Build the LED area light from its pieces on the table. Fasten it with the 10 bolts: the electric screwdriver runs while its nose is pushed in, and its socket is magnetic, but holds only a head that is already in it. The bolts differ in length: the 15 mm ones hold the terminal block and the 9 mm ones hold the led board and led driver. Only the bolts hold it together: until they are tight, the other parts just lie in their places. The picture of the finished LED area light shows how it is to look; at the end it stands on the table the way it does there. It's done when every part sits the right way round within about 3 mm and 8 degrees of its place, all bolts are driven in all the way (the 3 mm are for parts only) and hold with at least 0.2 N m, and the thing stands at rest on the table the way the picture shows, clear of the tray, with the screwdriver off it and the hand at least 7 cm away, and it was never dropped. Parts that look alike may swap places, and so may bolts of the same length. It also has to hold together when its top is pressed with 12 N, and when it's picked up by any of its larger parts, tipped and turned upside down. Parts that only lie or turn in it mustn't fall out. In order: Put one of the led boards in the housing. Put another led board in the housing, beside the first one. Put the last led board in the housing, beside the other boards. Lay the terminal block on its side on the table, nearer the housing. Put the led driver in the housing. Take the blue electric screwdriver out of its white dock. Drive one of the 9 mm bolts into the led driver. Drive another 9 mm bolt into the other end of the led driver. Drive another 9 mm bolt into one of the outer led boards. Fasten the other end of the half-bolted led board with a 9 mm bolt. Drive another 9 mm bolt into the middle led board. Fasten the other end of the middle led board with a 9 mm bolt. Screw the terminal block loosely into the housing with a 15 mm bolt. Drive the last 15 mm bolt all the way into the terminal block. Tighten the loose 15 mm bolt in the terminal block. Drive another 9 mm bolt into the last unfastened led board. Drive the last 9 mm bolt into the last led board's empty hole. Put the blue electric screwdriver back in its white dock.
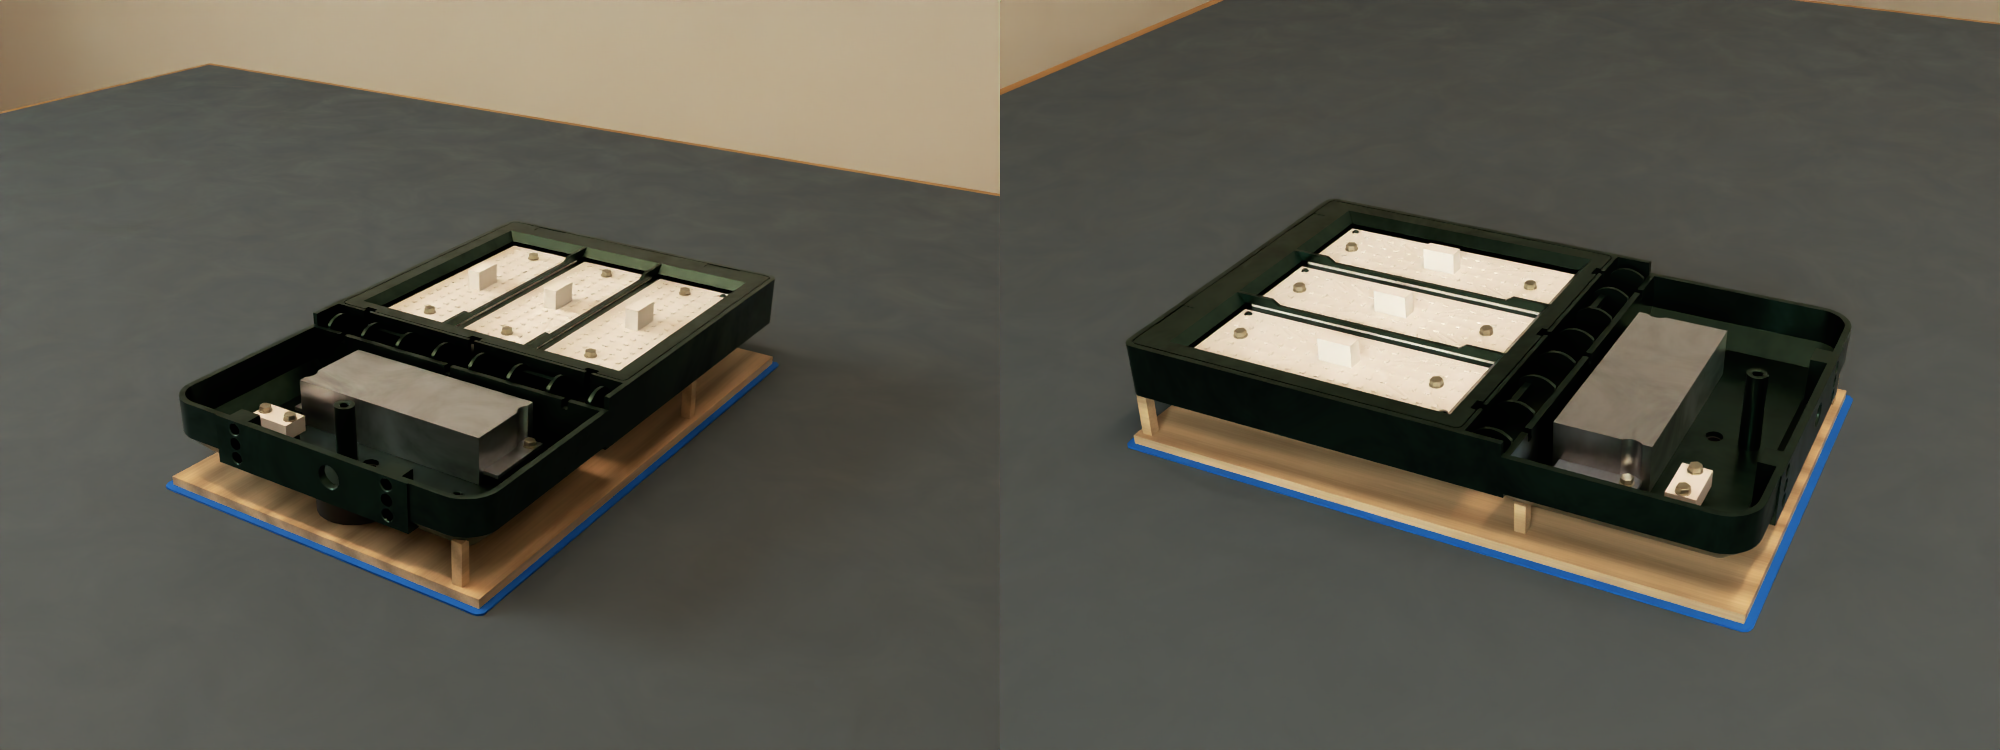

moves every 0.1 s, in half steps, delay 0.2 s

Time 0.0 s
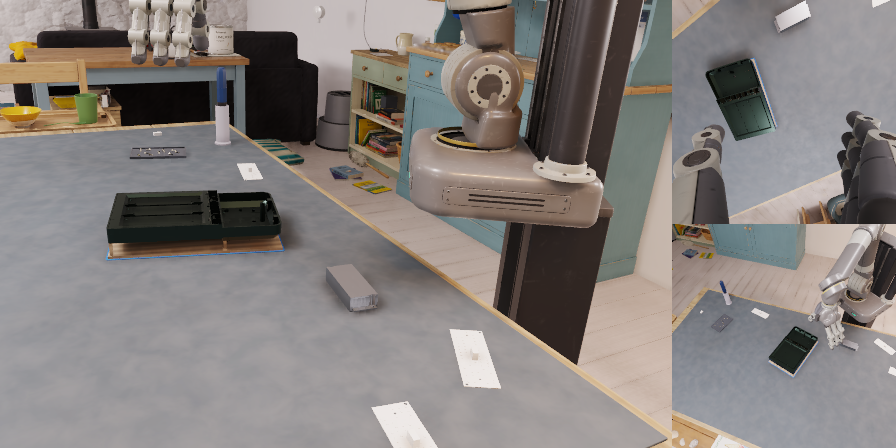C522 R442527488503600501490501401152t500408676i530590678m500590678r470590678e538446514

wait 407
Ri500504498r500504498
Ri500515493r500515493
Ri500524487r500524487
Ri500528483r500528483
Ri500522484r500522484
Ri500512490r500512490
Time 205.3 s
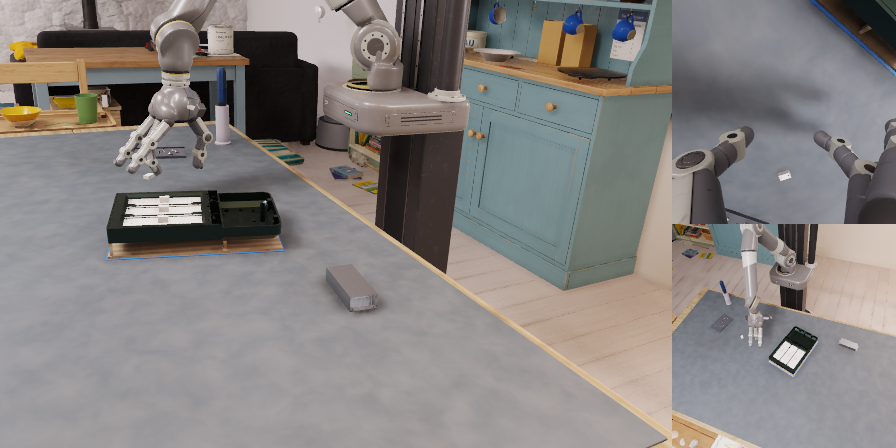C522 R415604591500600497422498437087t500444676i530624657m500554678r470625657e466463639

R565480424499536498500t500489500m500510500e530484460
R563478424500534500500t500495500m500504500
R564476428500534500500t500488500m500512500
R566474428499536498500t500496500m500503500
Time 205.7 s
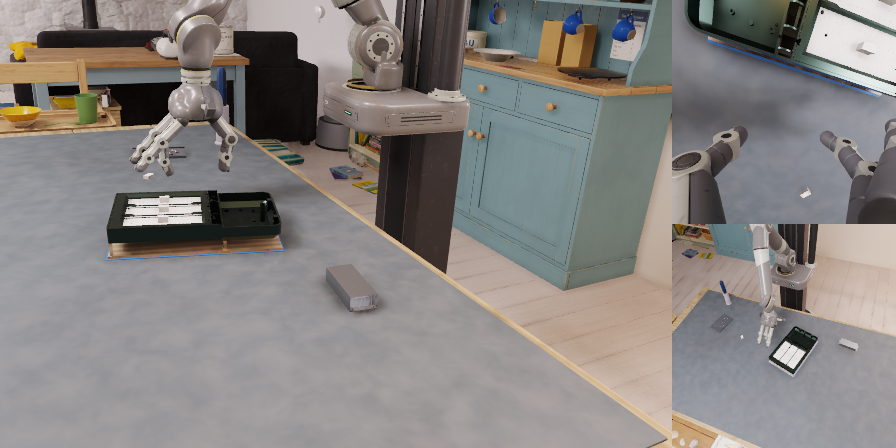C522 R430599575499600497408498461104t500436676i530624657m500563678r470625657e474459629

R565478426499536498500t500488500m500510500
R564484422499536498500
R563492420499536498500t500493500
R563496424500536500500
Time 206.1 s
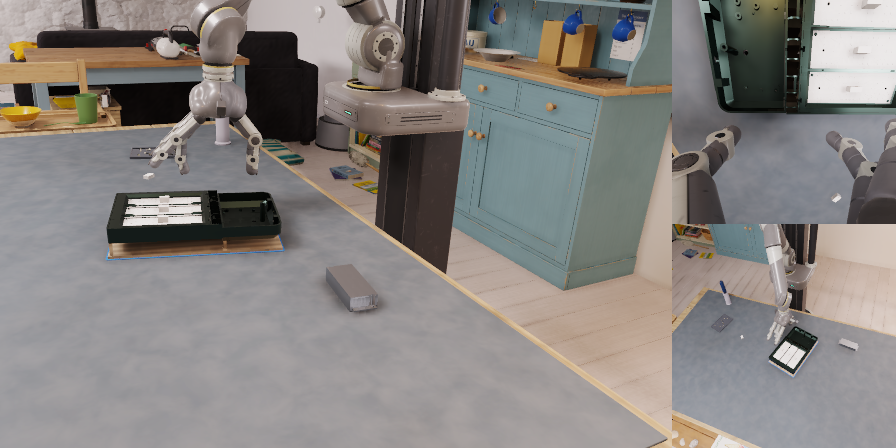C522 R445594559499600497401499489123t500426676i530624657m500572679r470625657e481457620

R565500426500534500500e514510458
R567500425499536498500
R564500422498536499500
R566500421498536501500
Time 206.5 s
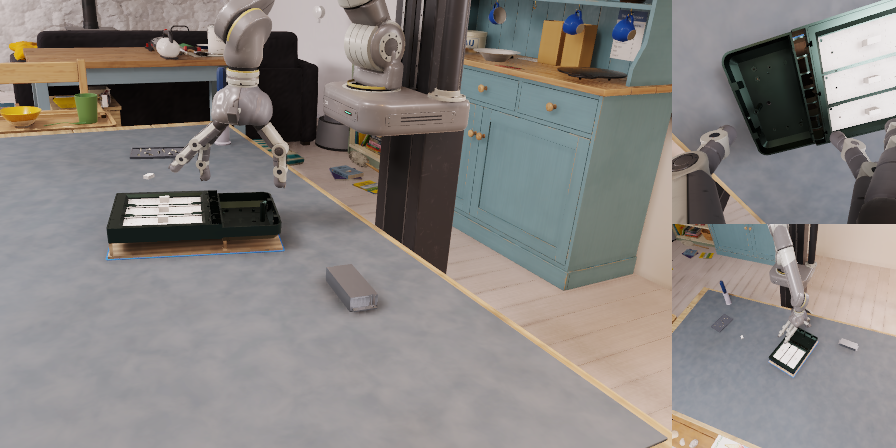C522 R460594543499600498401499517127t500424676i530624657m500574678r470625657e485459610

R566500421500536500500
R566498421499536498500
R565498424498536499500
R565500426498536501500
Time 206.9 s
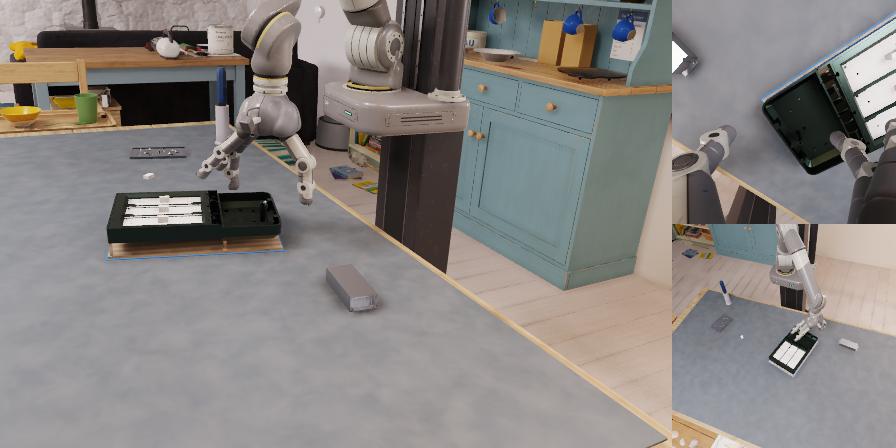C522 R476594525499600498410500544127t500423676i530624657m500574678r470625657e491463598

R565502424500536500500
R563506424500536500500
R563512424498534501500e524534449
R563518426498534501500
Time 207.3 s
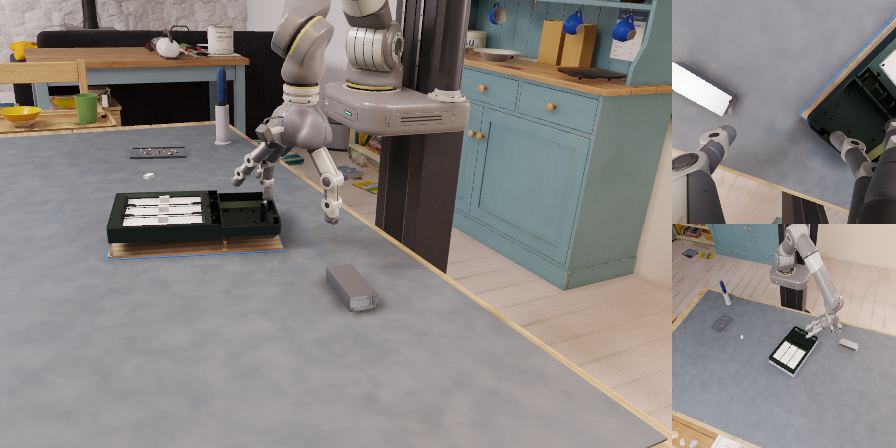C522 R491594508498600499427499568127t500423676i530624657m500574678r470625657e498469586

R565522426498536499500
R566524428498534499500
R560522436498530501500
R552518444498528501500
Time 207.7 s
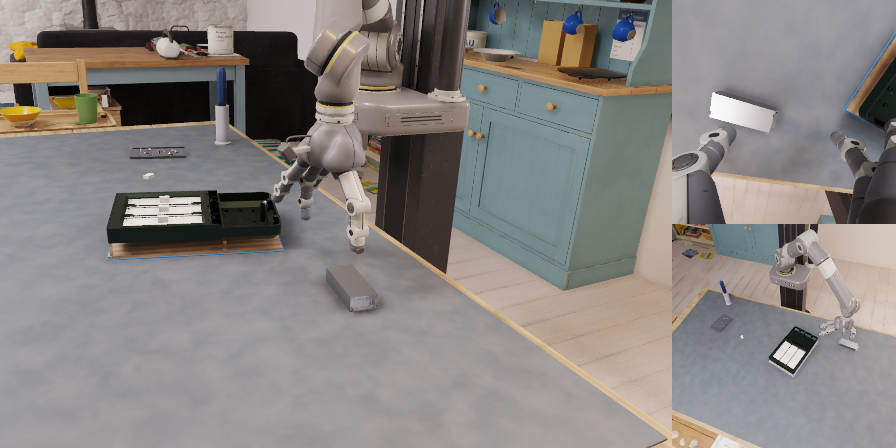C522 R506599492498600499448500585127t500423676i530624657m500574678r470625657e505479574

R539516455498522501500
R527512467498514501500
R512506484
R503500497498502499500
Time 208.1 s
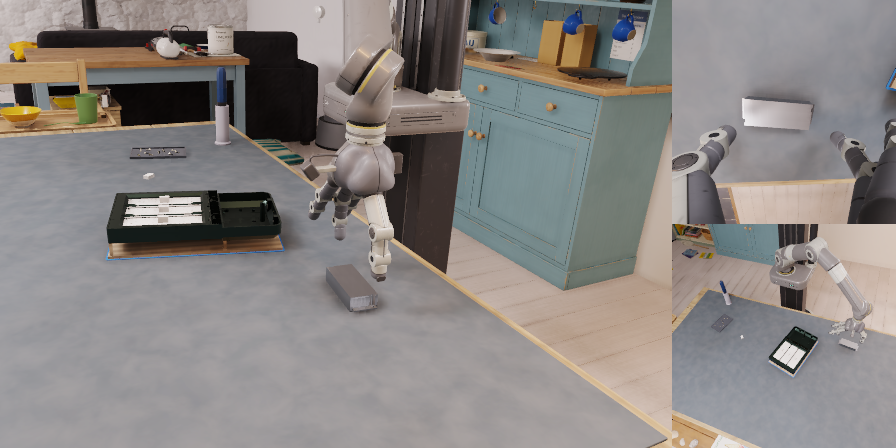C522 R516603481498600500464500593127t500423676i530624657m500574678r470625657e512487566

hold
hold
hold
hold
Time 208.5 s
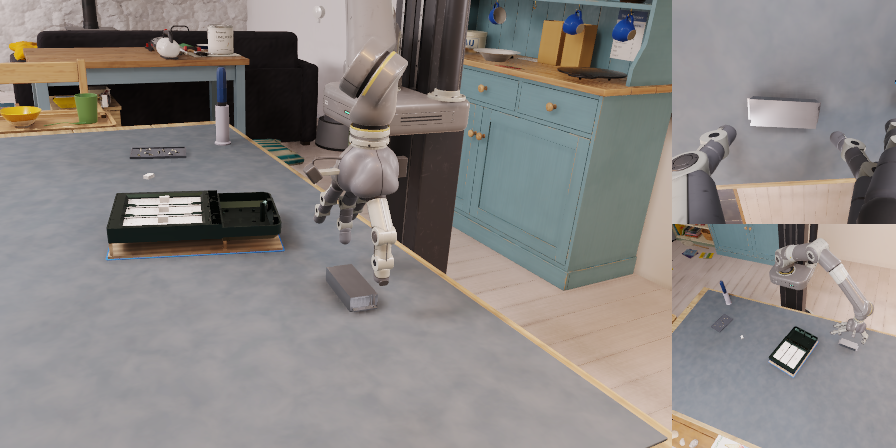C522 R516603481498600499465501594127t500423676i530624657m500574678r470625657e512487566

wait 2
Rt500498500i500497503m500502500r500497503
Rt500493501i500487510m500507500r500487510
Rt500488501i500475517m500511501r500478516
Rt500488501i500471518m500513500r500471518
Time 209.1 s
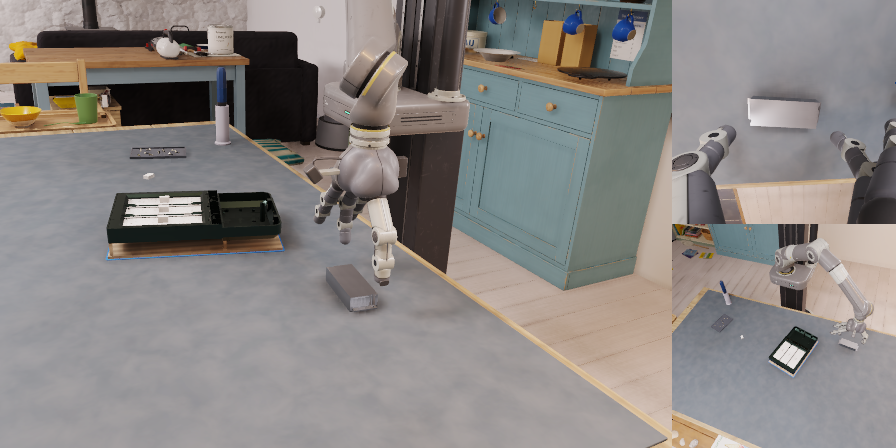C522 R516603481498600499464501593132t500421676i530621660m500576679r470621660e512487566

Rt500494500i500477512m500510499r500478512
Rt500495499i500487506m500505499r500485507
hold
hold
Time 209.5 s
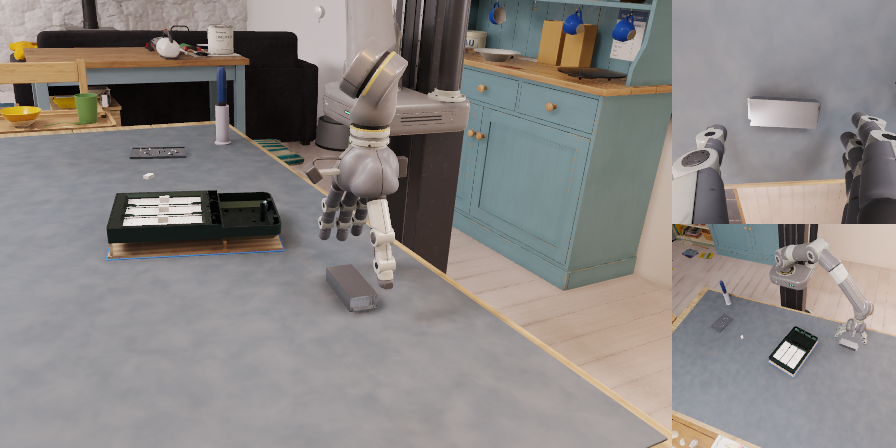C522 R516603481498600499464501593152t500411677i530592677m500590678r470593677e512487566

hold
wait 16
R500504500t500507500i500493500m500493500r500493500
R498516501t500507501i500498500m500499500r500498500
R498528501t500505502i500497501m500497501r500498501
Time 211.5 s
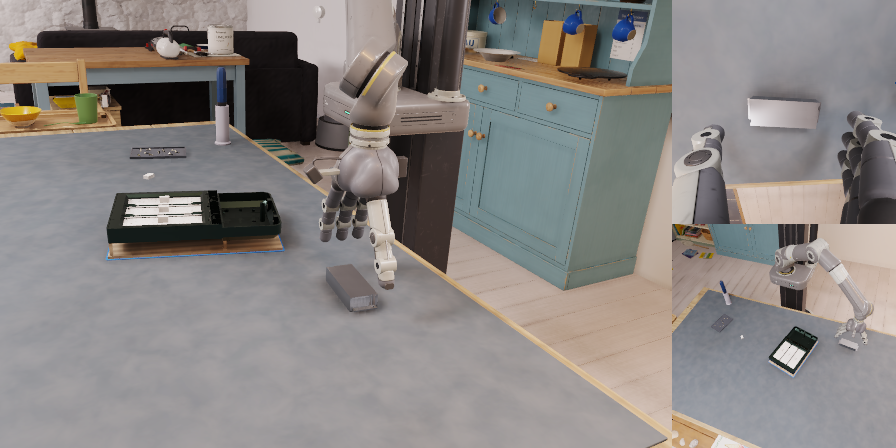C522 R516603481498600499464501593152t500409676i530589678m500589678r470589679e512487566

R499536502498500501500t500510503i500494502m500494502r500495502
R499534502t500517505i500489503m500489503r500489503
R499530502t500517503m500490502
R500524500t500512502i500494501r500494501
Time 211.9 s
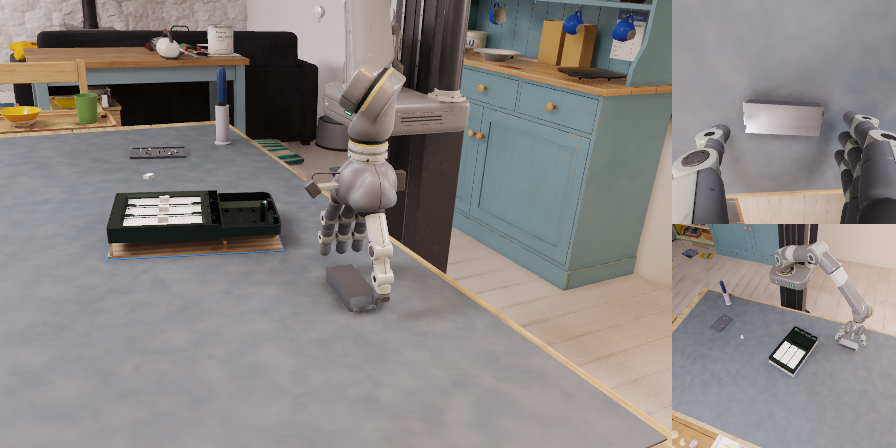C522 R516610481498600498464501593139t500420679i530582680m500581680r470582680e512490564

R500516500t500508500i500496500m500496500r500496500
R500508500t500505500i500496500m500497500r500497500
R498504501t500506500i500496500m500496500r500496500
Rt500507499i500496500m500495500r500496499
